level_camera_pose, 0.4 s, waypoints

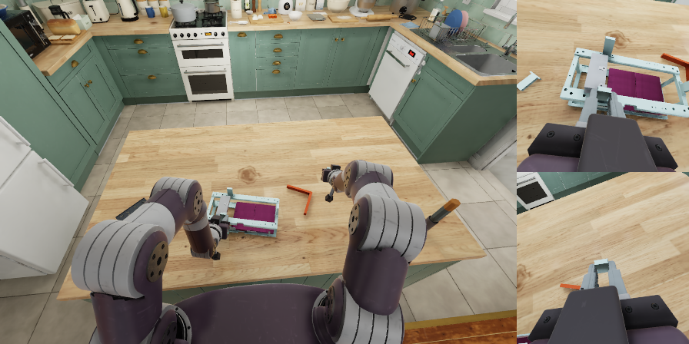R 317 762 641, 10 64 76, 99 1 -13, 22. L -145 804 432, 10 63 77, 99 0 -13, 22. Base. Camera 933, 0 76 65, 100 0 0
R579690410510564576599501487022 L464701358510563577599500487022 B500500500

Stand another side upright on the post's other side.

R579690410510564576599501487020 L464702358510563577599500487019
